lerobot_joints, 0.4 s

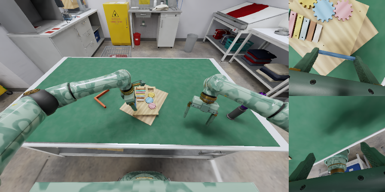R joints 62 55 -66 97 133 -119 -75, 399 -283 94, -40 19 -90, -43 -90 0, 107. L joints 76 25 -83 89 100 -90 6, 512 61 92, 5 -21 -98, -99 -12 -3, 82. Torso joints 308. Base. Head 0 50. Camera 156 0 579, 65 0 -76, 0 -100 0
{"right_j1.pos": 61.6, "right_j2.pos": 54.7, "right_j3.pos": -66.3, "right_j4.pos": 97.1, "right_j5.pos": 132.7, "right_j6.pos": -119.0, "right_j7.pos": -74.7, "right_grip.pos": 97, "left_j1.pos": 76.1, "left_j2.pos": 25.0, "left_j3.pos": -82.7, "left_j4.pos": 88.9, "left_j5.pos": 99.5, "left_j6.pos": -89.9, "left_j7.pos": 5.7, "left_grip.pos": 74, "t1.pos": 307.8, "forward.pos": 0.0, "left.pos": 0.0, "turn_left.pos": 0.0, "pan.pos": 0.0, "tilt.pos": 49.7}

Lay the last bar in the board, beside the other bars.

{"right_j1.pos": 61.6, "right_j2.pos": 54.7, "right_j3.pos": -66.3, "right_j4.pos": 97.0, "right_j5.pos": 132.8, "right_j6.pos": -119.1, "right_j7.pos": -74.6, "right_grip.pos": 97, "left_j1.pos": 81.8, "left_j2.pos": 7.9, "left_j3.pos": -86.9, "left_j4.pos": 63.7, "left_j5.pos": 100.3, "left_j6.pos": -103.9, "left_j7.pos": -26.7, "left_grip.pos": 65, "t1.pos": 307.8, "forward.pos": 0.0, "left.pos": 0.0, "turn_left.pos": 0.0, "pan.pos": 0.1, "tilt.pos": 49.7}
